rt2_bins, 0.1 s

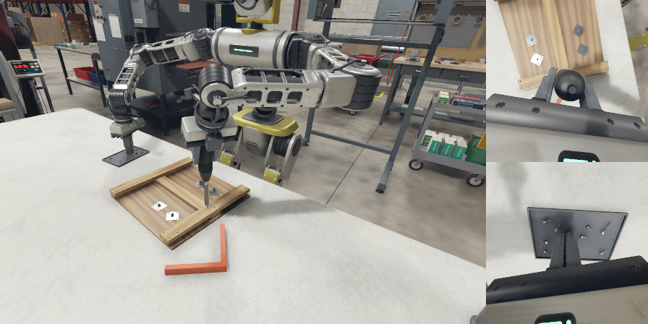R 374 -346 22, 0 0 -100, 92 39 0, 2. L 457 138 188, -21 -36 -91, -87 50 0, 36. Base. Camera 857 522 481, -73 -49 -48, -58 82 4

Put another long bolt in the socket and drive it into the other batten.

0 128 129 136 130 129 118 254 128 127 127 128 128 128 195 128 128 128
